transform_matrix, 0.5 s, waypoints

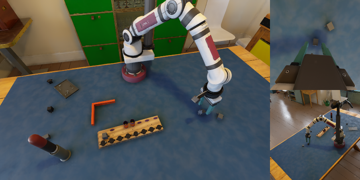R 380 297 57, -3 20 -98, 99 15 0, 48. Camera 654 -95 614, -63 9 -77, 18 98 -3
matrix: -0.143 0.989 -0.030 0.380 0.968 0.146 0.203 0.297 0.205 0.000 -0.979 0.057; gripper: 0.048

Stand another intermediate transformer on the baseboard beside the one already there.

matrix: -0.110 0.994 -0.013 0.382 0.985 0.111 0.129 0.301 0.130 0.002 -0.992 0.054; gripper: 0.034
